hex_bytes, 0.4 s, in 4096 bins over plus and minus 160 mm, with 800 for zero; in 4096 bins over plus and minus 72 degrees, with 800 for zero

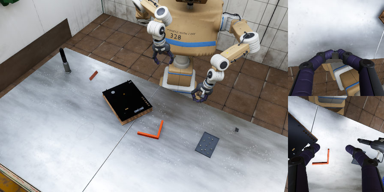R 114 883 1030, 25 96 12, 95 -21 -23, 53, tips 0 -42 151, 0 28 151. L 311 1118 953, -27 96 9, -89 -29 36, 2, tips 0 9 145, 0 -10 145. Base. Camera 1270, 0 75 66, 100 0 0

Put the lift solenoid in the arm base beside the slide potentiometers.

6B26BA9E463A9738628638007927D180087B7E47EAC21714698867A91FFF800800800800800800800800800
